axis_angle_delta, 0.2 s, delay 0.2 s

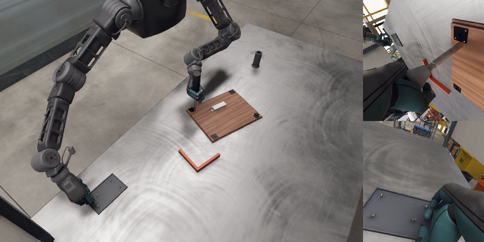R 390 -743 20, 4 26 -96, 99 -17 -1, 6, tips 17 32 106, 18 63 108, 6 43 74, -10 40 66. L 445 -129 136, 97 -6 -24, 14 93 33, 0, tips 37 -65 102, 20 -35 72, 6 -34 71, -9 -30 68. Base. Camera 936 -801 962, -45 47 -76, 72 69 0

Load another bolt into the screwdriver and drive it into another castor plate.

right position: 0.0 0.0 0.0; gripper: 0.6; thumb: 0.0 0.1 0.0; index: 0.0 0.0 0.0; middle: 0.0 0.0 0.0; ring: 0.0 0.1 -0.1
left position: 0.0 -0.1 -0.2; rotation: -0.13 0.99 0.04 0.3; thumb: -0.2 -0.6 -0.4; index: 0.2 -0.8 -1.7; middle: 0.0 -0.9 -1.8; ring: 0.0 -1.2 -1.9
base: 0.0 0.0 0.0
